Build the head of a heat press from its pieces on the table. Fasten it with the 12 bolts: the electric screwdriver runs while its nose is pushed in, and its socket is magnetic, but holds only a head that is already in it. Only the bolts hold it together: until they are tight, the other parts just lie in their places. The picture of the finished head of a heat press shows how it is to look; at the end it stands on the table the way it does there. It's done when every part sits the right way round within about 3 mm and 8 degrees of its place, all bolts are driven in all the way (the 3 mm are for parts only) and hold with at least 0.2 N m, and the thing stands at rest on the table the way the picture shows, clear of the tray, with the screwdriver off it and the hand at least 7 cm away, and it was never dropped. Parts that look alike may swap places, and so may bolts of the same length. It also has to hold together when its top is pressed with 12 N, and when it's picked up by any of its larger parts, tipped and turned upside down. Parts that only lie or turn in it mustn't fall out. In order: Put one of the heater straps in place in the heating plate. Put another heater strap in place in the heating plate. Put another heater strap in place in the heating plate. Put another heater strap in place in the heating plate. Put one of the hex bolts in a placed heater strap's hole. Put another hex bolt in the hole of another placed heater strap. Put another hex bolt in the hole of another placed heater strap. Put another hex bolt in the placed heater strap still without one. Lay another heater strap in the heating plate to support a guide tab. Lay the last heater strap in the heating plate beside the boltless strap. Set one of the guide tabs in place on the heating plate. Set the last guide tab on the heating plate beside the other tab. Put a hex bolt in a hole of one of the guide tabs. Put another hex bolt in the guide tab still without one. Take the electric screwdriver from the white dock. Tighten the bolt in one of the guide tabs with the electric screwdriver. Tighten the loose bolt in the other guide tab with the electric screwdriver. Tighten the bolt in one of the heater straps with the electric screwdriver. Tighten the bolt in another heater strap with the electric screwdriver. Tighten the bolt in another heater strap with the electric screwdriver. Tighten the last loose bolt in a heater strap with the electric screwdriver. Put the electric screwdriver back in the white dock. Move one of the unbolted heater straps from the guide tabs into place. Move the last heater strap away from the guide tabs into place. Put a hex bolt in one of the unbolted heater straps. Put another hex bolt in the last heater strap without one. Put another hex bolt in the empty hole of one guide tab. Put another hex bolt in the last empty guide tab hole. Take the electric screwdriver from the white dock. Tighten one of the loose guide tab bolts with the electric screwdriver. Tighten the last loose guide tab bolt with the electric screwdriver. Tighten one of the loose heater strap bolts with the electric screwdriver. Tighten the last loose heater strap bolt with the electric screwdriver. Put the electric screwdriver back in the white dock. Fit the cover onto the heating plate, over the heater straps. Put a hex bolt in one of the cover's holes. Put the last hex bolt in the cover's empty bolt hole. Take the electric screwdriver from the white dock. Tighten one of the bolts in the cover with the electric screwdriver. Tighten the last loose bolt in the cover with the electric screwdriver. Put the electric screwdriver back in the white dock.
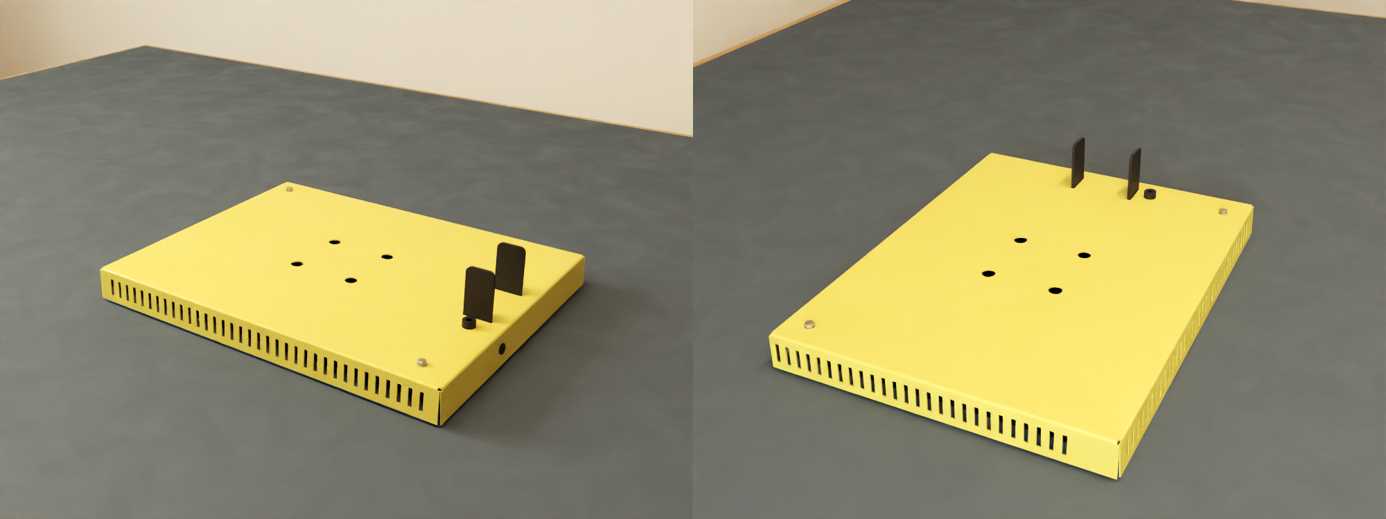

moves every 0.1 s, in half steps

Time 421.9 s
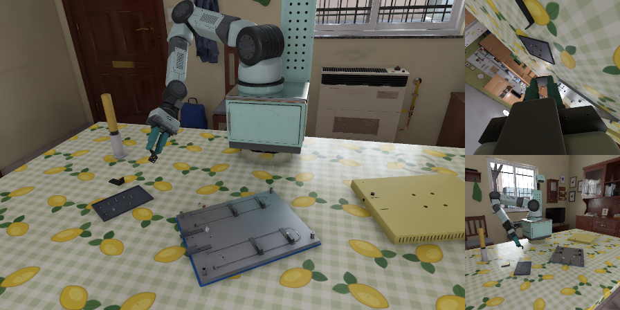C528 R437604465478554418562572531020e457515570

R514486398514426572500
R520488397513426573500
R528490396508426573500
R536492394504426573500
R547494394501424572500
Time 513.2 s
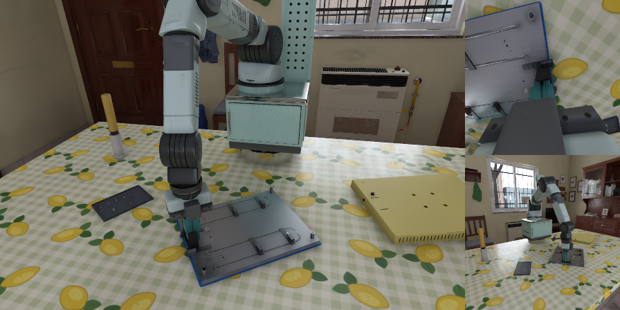C528 R475624391500600500407500463005e482497435

hold
hold
hold
hold
hold
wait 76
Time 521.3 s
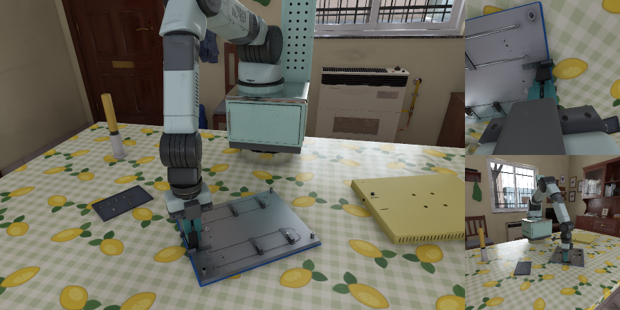C528 R475625391500600500407500463010e482497435

R500496500
R498488501
R500474500e493482514
R502462499
R501450497
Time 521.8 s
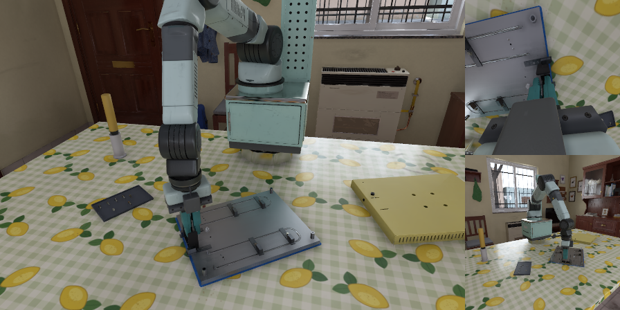C528 R475619391500600500407500463010e481494437

R500442500
R491436504500498500500
R481434511500496500516
R462434519501494502500
R441440530502494504500
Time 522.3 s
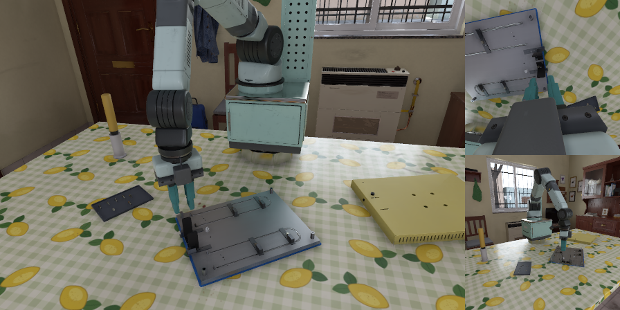C528 R469602393499600500408499460026e481483445

R422452541504492505500
R413466550504490505500
R407482556504488505500
R405494562504488505500
R408506565506488504500
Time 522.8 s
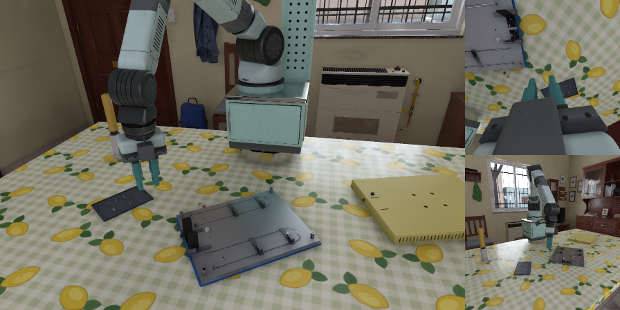C528 R446596407495600503413497452026e472478456

R412514567506488504500
R417522570506488504500
R421528574506488504500
R424542580508488503500
R430556579508490503500
